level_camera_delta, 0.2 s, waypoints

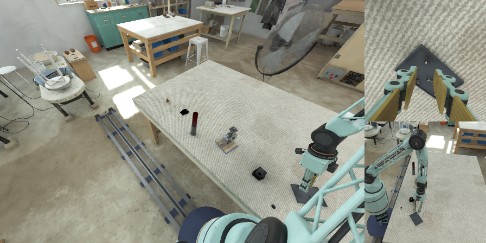R 673 750 178, 20 92 -35, 87 0 49, 34. Base. Head 12 50. Camera 820, 0 77 64, 100 0 0

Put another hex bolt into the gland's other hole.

R500511498500499500481
